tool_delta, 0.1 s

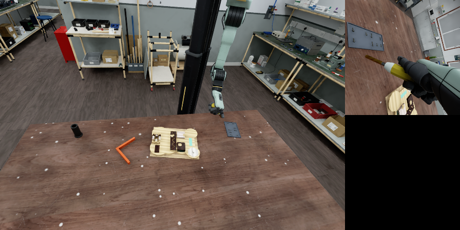R 305 695 773, -47 87 -12, 47 13 -87, 0, tips 80 114 95, 28 41 85, 6 39 69, -16 37 60. Base. Camera 1592, 6 68 73, 100 -9 0

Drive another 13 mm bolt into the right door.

R521493502511512508500t499500501i500500497m500504499r500505499 B500500500
